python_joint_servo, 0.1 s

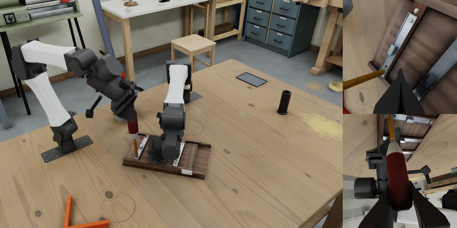R joints 29 -19 108 51 67 -25, 299 -112 211, 33 63 -70, -89 46 0, 35. L joints 42 54 53 76 55 8, 308 -65 37, -43 -39 -82, 41 72 -56, 0. Camera 1027 -464 782, -67 47 -58, 59 81 -2
right.servo_j([0.504, -0.334, 1.885, 0.890, 1.169, -0.439])
right.gripper.move(0.035)
left.servo_j([0.738, 0.947, 0.925, 1.333, 0.957, 0.143])
left.gripper.move(0.000)

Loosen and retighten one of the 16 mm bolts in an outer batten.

right.gripper.move(0.030)
